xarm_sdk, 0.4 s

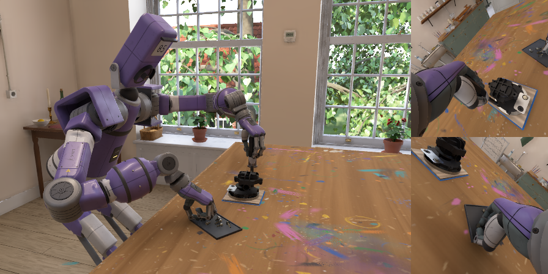R 470 -178 759, 0 0 -100, 96 29 0, 0, tips 17 36 106, 18 58 108, 6 44 74, -10 40 66. L 569 110 913, 2 -1 -100, -86 50 -3, 21, tips 15 -27 124, 24 -62 125, 7 -65 125, -10 -43 55. Base. Camera 816 -1068 1256, -34 91 -22, 94 34 -1
right.set_servo_cartesian([470.4, -177.7, 759.5, 179.8, 0.0, 107.1])
right.set_gripper_position(2)
right.move_thumb(17.4, 35.7, 106.0)
right.move_index(18.3, 58.2, 107.7)
right.move_middle(6.4, 43.7, 73.8)
right.move_ring(-10.1, 40.2, 65.8)
left.set_servo_cartesian([569.3, 110.1, 913.0, -178.5, 0.1, -120.1])
left.set_gripper_position(187)
left.move_thumb(15.0, -27.0, 124.2)
left.move_index(23.9, -61.8, 125.0)
left.move_middle(7.0, -64.6, 125.5)
left.move_ring(-10.2, -43.5, 55.5)
base.move(0.0, 0.0, 0.0)

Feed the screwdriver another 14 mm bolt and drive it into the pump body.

right.set_servo_cartesian([471.1, -177.7, 759.2, 179.8, 0.0, 107.1])
right.set_gripper_position(0)
right.move_thumb(17.1, 35.9, 105.7)
right.move_index(18.1, 58.0, 107.6)
right.move_middle(6.3, 43.9, 74.0)
right.move_ring(-10.2, 40.4, 65.6)
left.set_servo_cartesian([569.6, 109.8, 909.4, -178.4, 0.0, -120.1])
left.set_gripper_position(56)
left.move_thumb(16.2, -54.3, 114.2)
left.move_index(22.4, -52.2, 121.9)
left.move_middle(5.6, -49.0, 118.5)
left.move_ring(-10.1, -42.8, 55.8)
base.move(-0.1, 0.2, 0.0)
